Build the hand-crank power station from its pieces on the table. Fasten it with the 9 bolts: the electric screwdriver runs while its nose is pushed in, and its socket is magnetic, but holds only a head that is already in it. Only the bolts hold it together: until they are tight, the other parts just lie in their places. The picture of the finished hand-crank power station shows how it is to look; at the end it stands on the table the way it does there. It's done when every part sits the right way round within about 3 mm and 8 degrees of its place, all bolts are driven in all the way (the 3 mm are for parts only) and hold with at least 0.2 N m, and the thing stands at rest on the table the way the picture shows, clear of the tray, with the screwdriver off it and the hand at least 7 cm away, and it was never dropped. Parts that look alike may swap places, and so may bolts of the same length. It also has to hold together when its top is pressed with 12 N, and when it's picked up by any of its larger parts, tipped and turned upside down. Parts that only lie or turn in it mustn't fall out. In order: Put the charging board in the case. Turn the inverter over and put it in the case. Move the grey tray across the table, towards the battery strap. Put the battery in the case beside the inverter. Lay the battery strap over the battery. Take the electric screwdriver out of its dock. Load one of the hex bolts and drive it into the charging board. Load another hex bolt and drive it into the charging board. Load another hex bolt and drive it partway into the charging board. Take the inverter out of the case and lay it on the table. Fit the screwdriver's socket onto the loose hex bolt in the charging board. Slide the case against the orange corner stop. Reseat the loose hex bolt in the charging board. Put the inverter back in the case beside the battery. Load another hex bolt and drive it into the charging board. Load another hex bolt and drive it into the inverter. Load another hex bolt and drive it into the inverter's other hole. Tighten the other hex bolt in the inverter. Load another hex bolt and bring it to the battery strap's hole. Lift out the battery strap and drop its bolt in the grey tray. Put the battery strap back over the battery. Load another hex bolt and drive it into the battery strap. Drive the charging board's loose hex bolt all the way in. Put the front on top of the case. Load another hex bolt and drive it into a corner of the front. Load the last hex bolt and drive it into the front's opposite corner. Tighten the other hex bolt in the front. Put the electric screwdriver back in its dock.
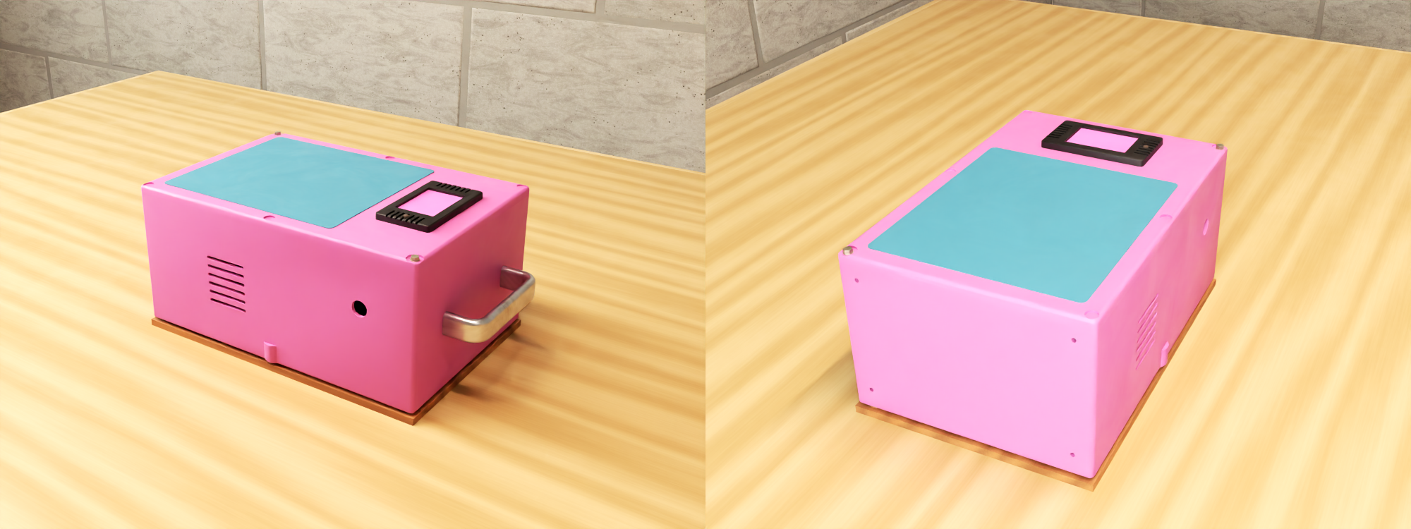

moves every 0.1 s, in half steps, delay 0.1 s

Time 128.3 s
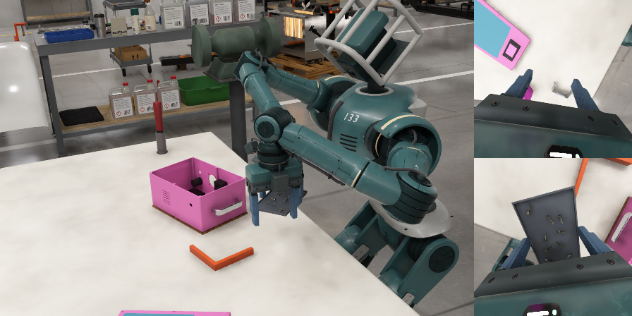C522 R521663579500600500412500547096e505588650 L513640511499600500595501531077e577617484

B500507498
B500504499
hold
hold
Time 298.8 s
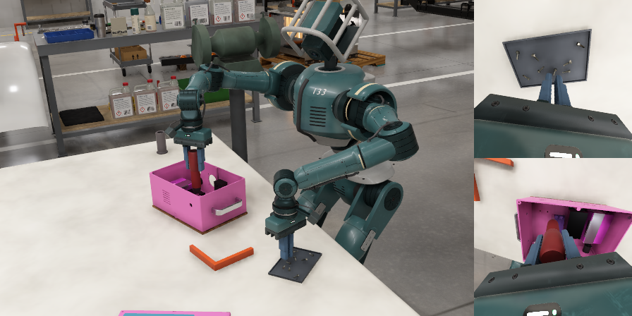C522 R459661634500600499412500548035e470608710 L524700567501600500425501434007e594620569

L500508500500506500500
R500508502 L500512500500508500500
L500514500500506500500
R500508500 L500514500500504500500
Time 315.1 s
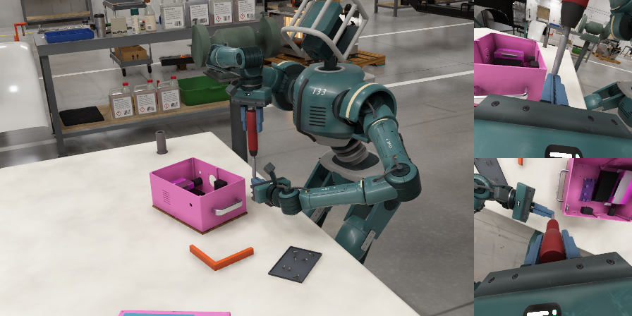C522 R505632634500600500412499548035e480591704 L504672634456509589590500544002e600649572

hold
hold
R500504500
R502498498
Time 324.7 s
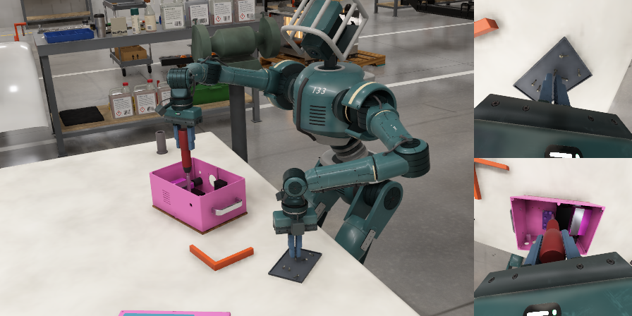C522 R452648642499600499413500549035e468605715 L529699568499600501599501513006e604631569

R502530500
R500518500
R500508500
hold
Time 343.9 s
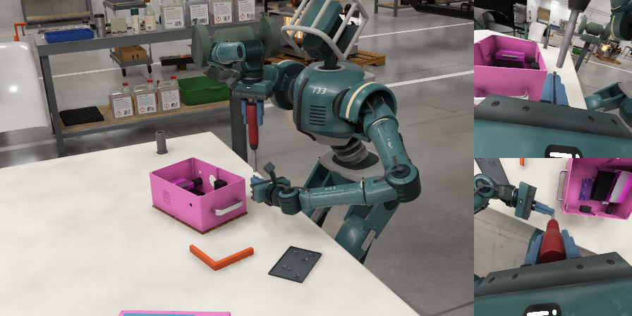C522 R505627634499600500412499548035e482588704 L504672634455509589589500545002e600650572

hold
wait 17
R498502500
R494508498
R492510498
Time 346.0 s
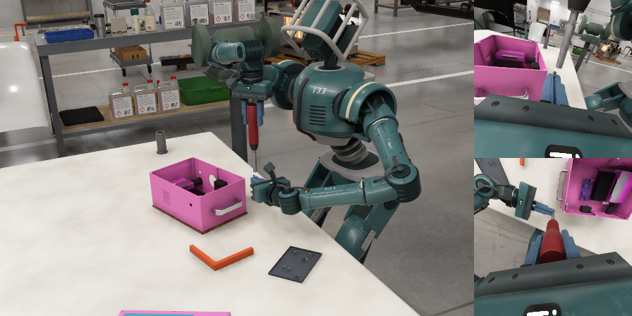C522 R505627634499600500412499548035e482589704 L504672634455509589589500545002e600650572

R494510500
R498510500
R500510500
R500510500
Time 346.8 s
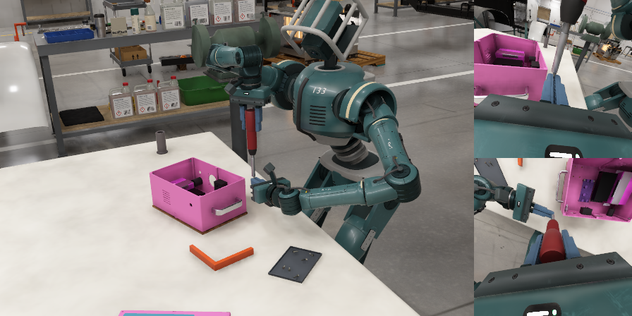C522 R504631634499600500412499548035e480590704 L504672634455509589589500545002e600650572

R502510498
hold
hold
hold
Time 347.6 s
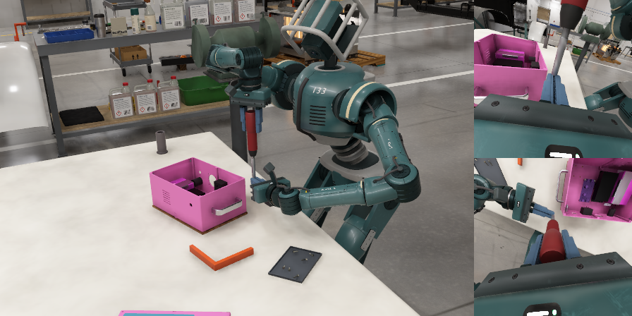C522 R504632634500600500412500548035e480591704 L504672634455509589589500545002e600650572

hold
hold
hold
hold
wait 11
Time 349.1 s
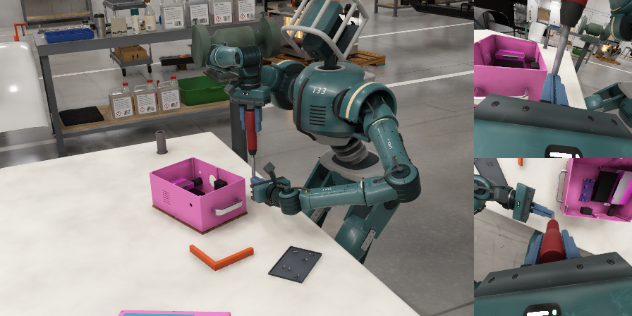C522 R504631634500600501412500548035e480591704 L504672634455508589589500545002e600650572

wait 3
L500500500500500500514
L500500500500500500508
R502498500 L498500500
R502498500
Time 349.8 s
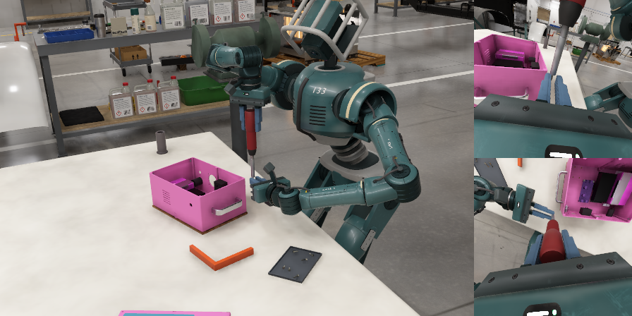C522 R504631634499600500412499548035e480590704 L504672634455509589589500545010e600650572

hold
hold
R500496500
R500490500 L502498498
R502484500 L504498494
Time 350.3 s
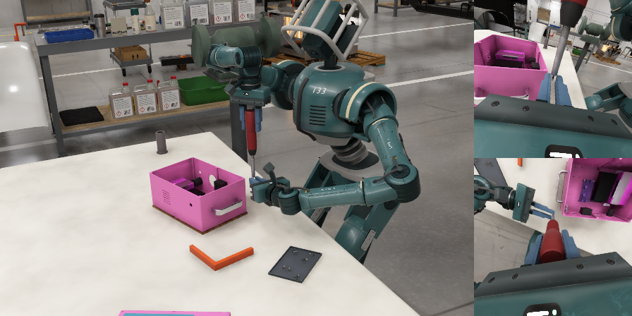C522 R504631634499600500412499548035e480590704 L504672634455508589589500545010e600650572

R502478500 L504500492
R500478500 L504500492e502492498
R500480500 L504500494
R500486500 L502498496
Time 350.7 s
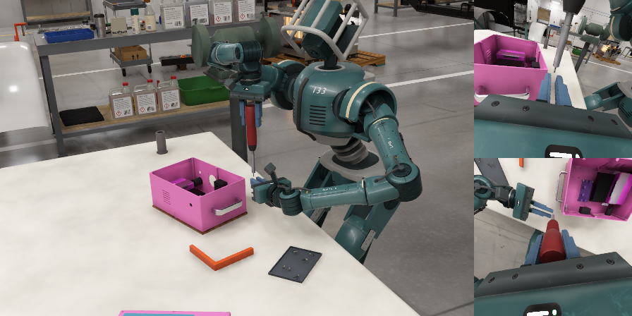C522 R504627633500600500412499548035e481589704 L504671633455509589589500545010e601649572

hold
hold
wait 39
R498498502 L500500498498500500505
R490498508 L504502492492502504500
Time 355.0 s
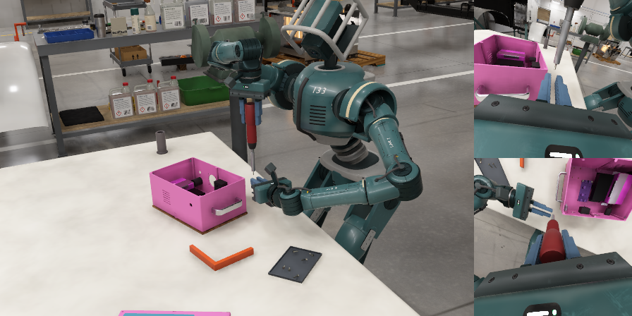C522 R504626633499600500412499548035e482588704 L505671633455508589589500545010e601649572

R477498515 L509504484482504507500
R457496526 L515510469465506515497
R437496536 L522516453451510520500
R422496545e468504555 L528522439441514524500
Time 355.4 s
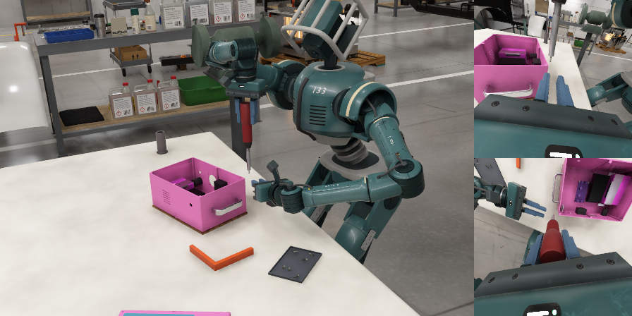C522 R499626636499600500412499548035e479589707 L506672629457518588590511542014e603646571

R414498551 L531528431435520526500
R410498551498500500500 L531532427433524526500
R412500547e478504557 L531534425435528522500
R426510543e486496552 L531536427437534518500
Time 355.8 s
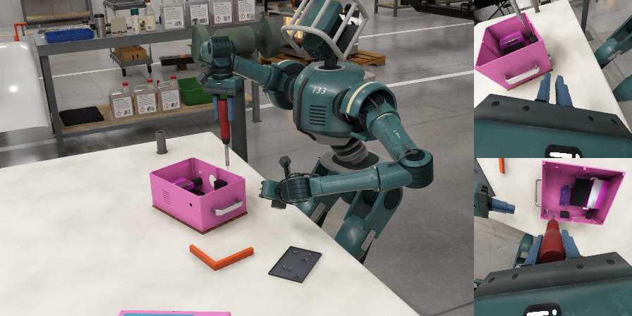C522 R481626646500600500412500548035e472591719 L513678615462550578589542517012e608639570

R441520538 L533538427437538516500
R461540529 L535538427439542514500
R477558515 L535538425442544510500
R492570506 L535538423444546506500e500486498
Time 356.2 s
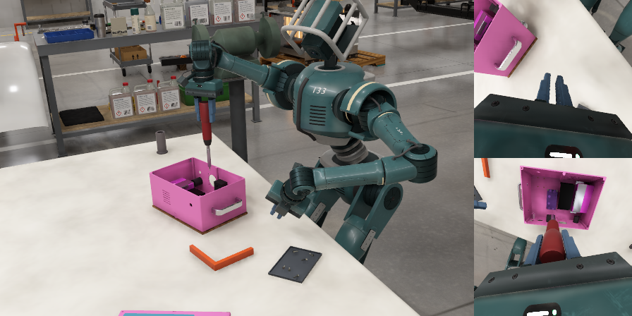C522 R468631654500600499412500548035e468592729 L520686600473577558582550472012e609636570

R500572500 L535538423446548502500
R502566500 L533536423448552498500
R500558500 L533536425448554494500
R500546500e494514502 L531532431454550492500
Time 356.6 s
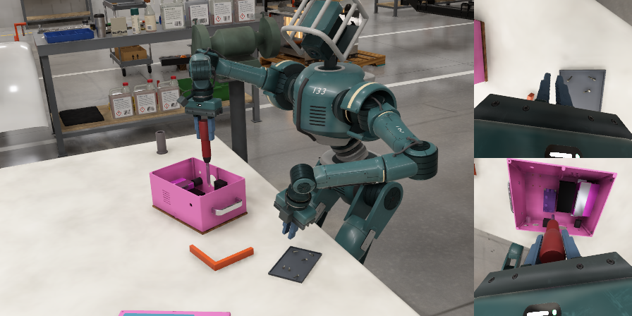C522 R467646655500600499412500548035e465600731 L527694583487594530562532428012e609634570

R500536500 L528526437460546491500
R500524500 L522516453470534491500
R500516500 L513510468480522493500
L505504484
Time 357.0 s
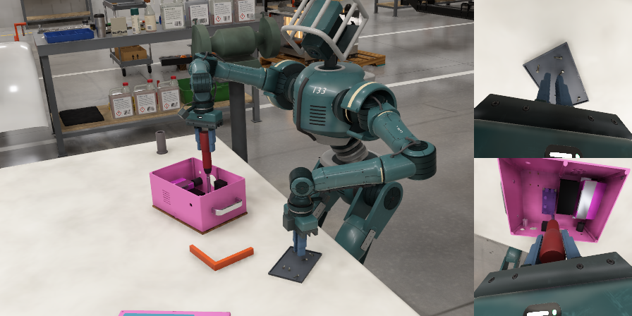C522 R467655655500600499412500548035e464603731 L533699570499600504536505407012e608634570

hold
R502498500 L500500500500500500500
hold
R500498500
hold
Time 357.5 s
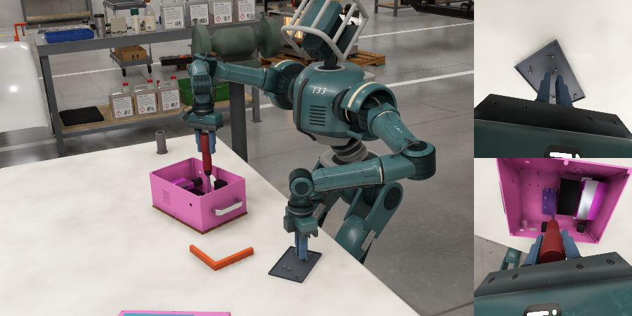C522 R467656655500600499412500548035e464603731 L534700568500600501532501405012e608634570

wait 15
R500500500
R500504500
R500508500
R500506500
R498504502
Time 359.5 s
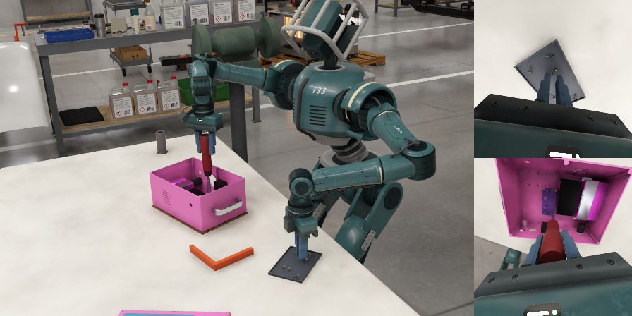C522 R467657655500600499412500548035e464604731 L534700568500600501532501405012e608634570

R498504502
R500504500
R500502500
R500502500
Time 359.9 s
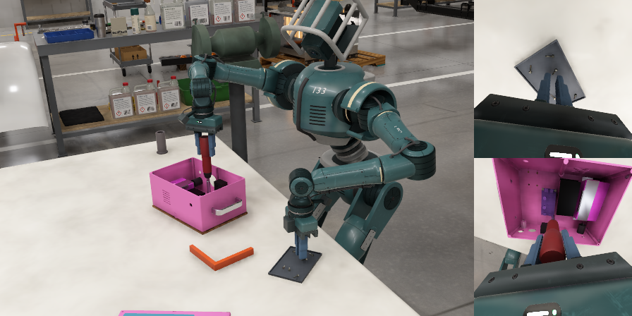C522 R467658655500600499412500548035e463604731 L534700568500600501532501405012e608634570

R500502500
R500504500
hold
R500502500
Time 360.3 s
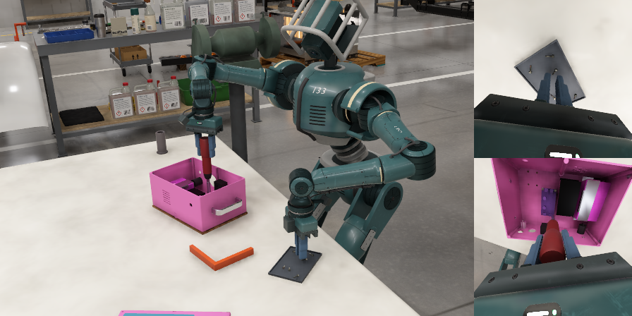C522 R467659655500600499412500548035e463605731 L534700568500600501532501405012e608634570

R500502500
R500504500
R500504500
R500498500
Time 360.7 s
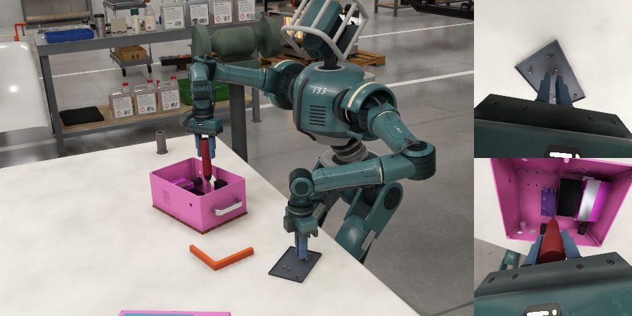C522 R467660655500600499412500548035e463605731 L534700568500600501532501405012e608634570

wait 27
R500500500
R502504500
R502508500
R500510500
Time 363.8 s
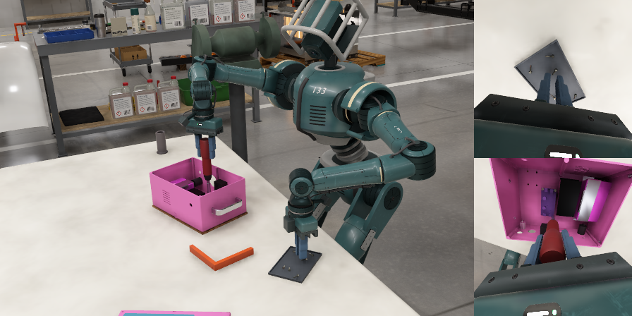C522 R467660655500600499412500548035e463605731 L534700568500600501532501405012e608634570

hold
hold
hold
hold
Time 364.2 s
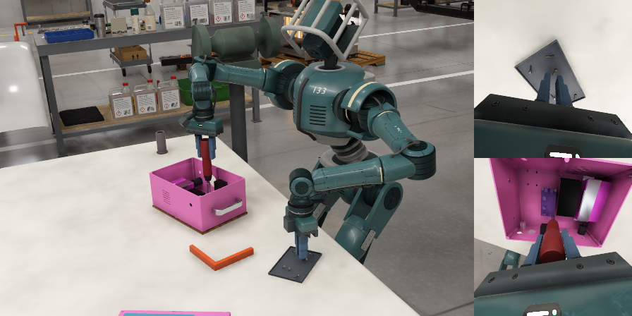C522 R467661655500600499412500548035e463605731 L534700568500600501532501405012e608634570

R500508500
hold
hold
hold
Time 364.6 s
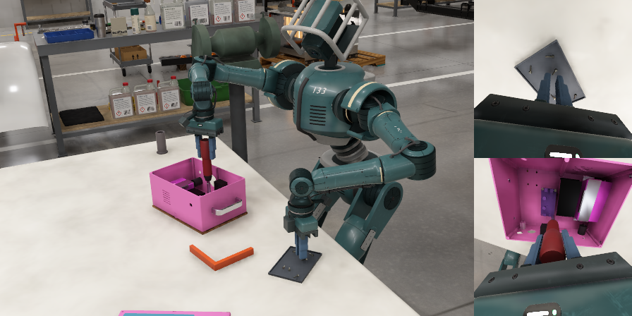C522 R467661655500600499412500548035e463605731 L534700568500600501532501405012e608634570

hold
hold
R500508500
hold
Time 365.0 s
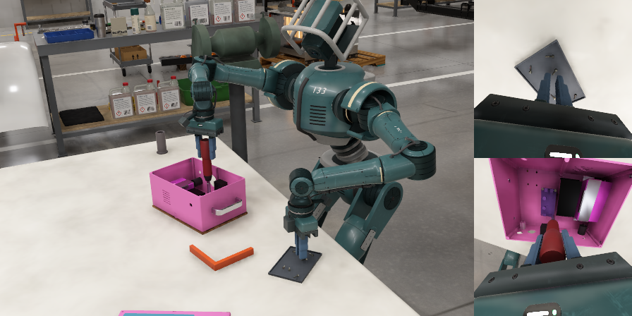C522 R467661655499600499412500548035e463605731 L534700568500600501532501405012e608634570

hold
hold
hold
hold
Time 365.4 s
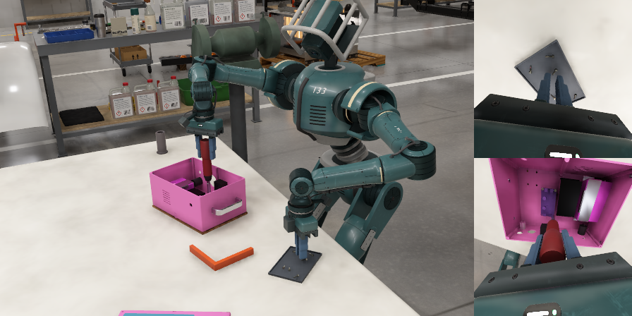C522 R467661655499600499412500548035e463605731 L534700568500600501532501405012e608634570

R500508500
hold
hold
hold
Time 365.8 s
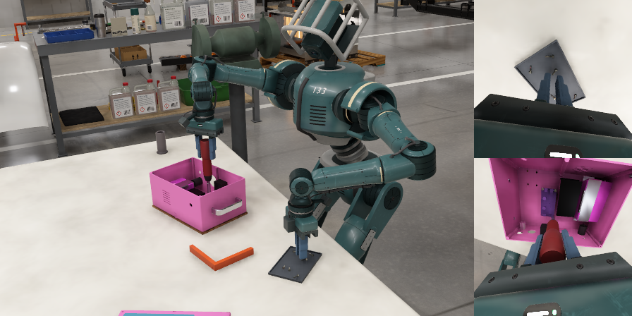C522 R467661655499600499412500548035e463605731 L534700568500600501532501405012e608634570

hold
hold
hold
hold
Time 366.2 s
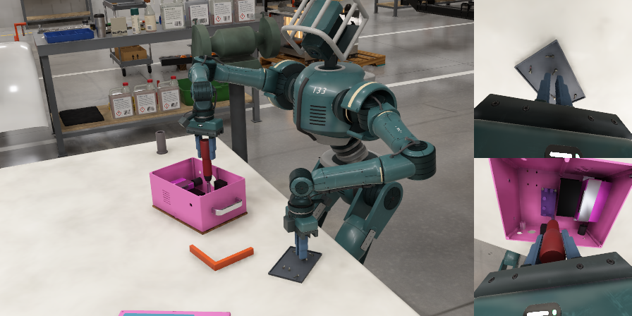C522 R467661655499600499412500548035e463605731 L534700568500600501532501405012e608634570

hold
Re488560498
hold
hold
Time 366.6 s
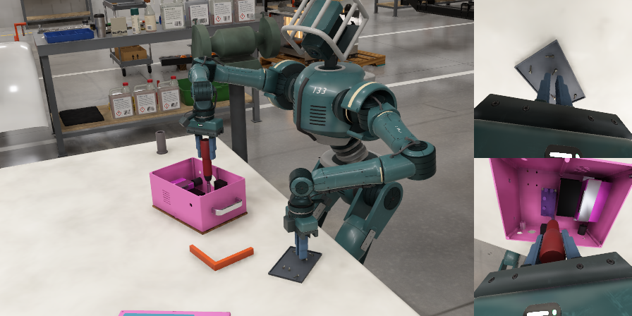C522 R467661655499600499412499548035e462609731 L534700568500600501532501405012e608634570

hold
hold
hold
hold
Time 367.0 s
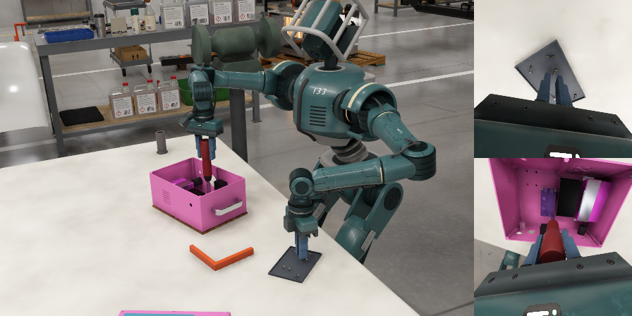C522 R467661655499600499412500548035e462612731 L534700568500600501532501405012e608634570

hold
hold
hold
hold
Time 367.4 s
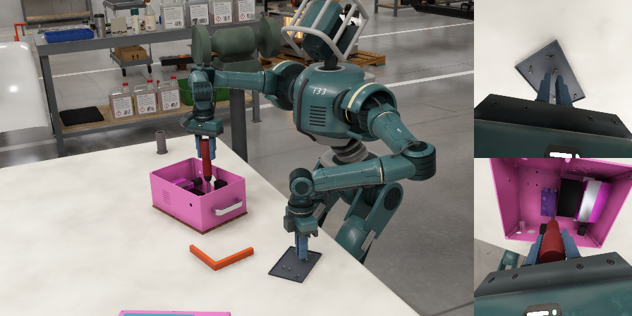C522 R467661655499600499412500547035e462612731 L534700568500600501532501405012e608634570

hold
hold
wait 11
Re494536498
hold
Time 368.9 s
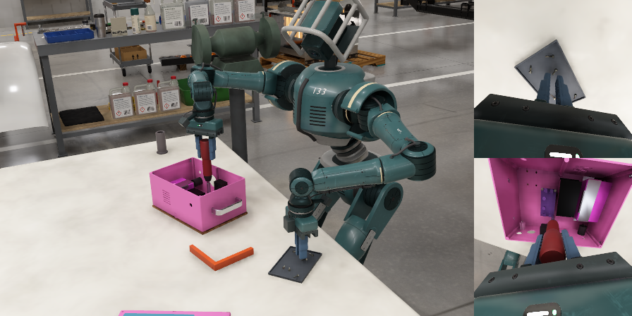C522 R467661655499600499412500548035e462612731 L534700568500600501532501405012e608634570

R500510500
hold
hold
R500508500
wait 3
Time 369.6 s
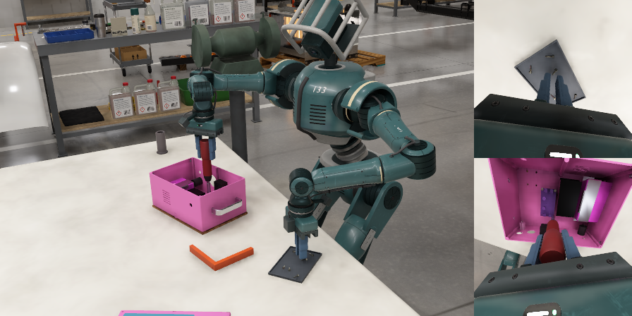C522 R467661655499600499412500548035e461617730 L534700568500600501532501405012e608633570

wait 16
Re498524498
hold
hold
hold
